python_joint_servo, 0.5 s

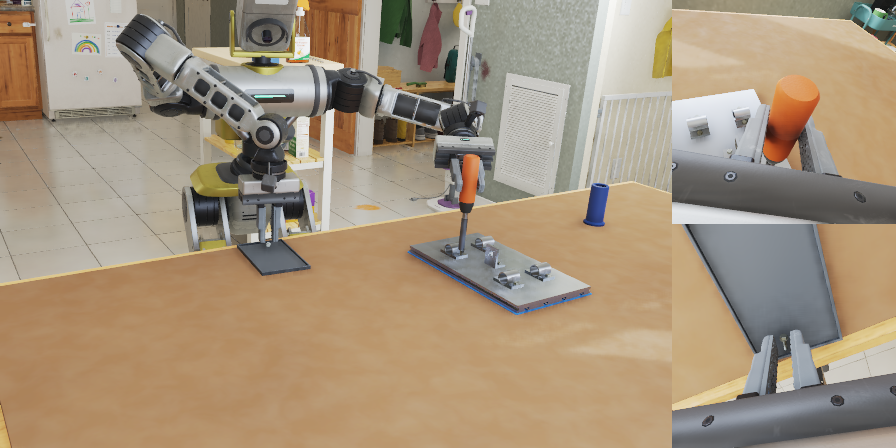R joints 121 17 -133 97 -59 58 62, 445 -90 788, 0 0 -100, -4 -100 0, 15. L joints 66 59 -59 102 53 -39 29, 622 245 925, 87 -31 -39, -34 -94 0, 30. Torso joints 251. Base. Camera 1709 -435 1285, -88 34 -34, 34 94 4
right.servo_j([2.114, 0.301, -2.327, 1.699, -1.035, 1.006, 1.074])
right.gripper.move(0.015)
left.servo_j([1.158, 1.033, -1.025, 1.776, 0.927, -0.683, 0.505])
left.gripper.move(0.030)
torso.move(0.251)
base.move(0.000, 0.000, 0.000)

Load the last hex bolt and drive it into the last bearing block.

right.servo_j([2.058, 0.323, -2.286, 1.696, -1.102, 1.026, 1.178])
left.servo_j([1.137, 1.036, -1.027, 1.782, 0.902, -0.669, 0.518])
left.gripper.move(0.020)
